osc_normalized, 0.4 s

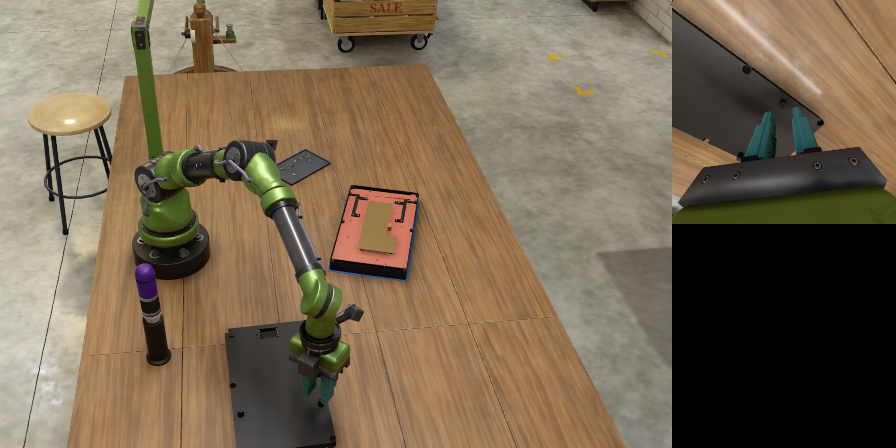R 273 -483 824, 0 0 -100, 77 -64 0, 26. Camera 143 -1389 1902, 13 78 -61, 99 -14 3

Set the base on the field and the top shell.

[0.029, 0.041, -0.169, 0.000, 0.000, 0.000, 0.53]
